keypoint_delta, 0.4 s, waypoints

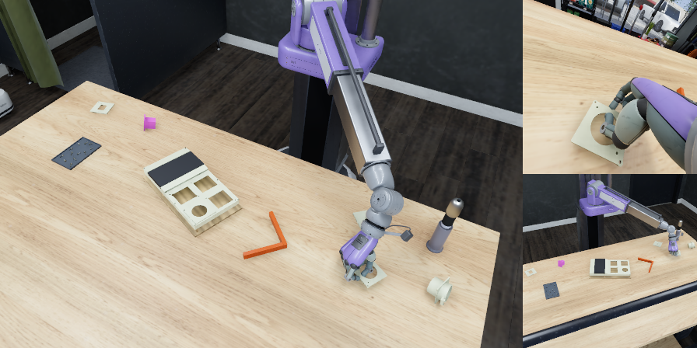R 281 1010 600, 15 96 -24, -86 1 -52, 0, tips 18 37 104, 19 59 104, 7 33 72, -8 29 66, -17 31 59. Base. Camera 1021, 1 71 71, 100 -1 0

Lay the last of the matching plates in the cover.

R493476503501501501501501501t500503498i501496498m500500500r500499498l501500501
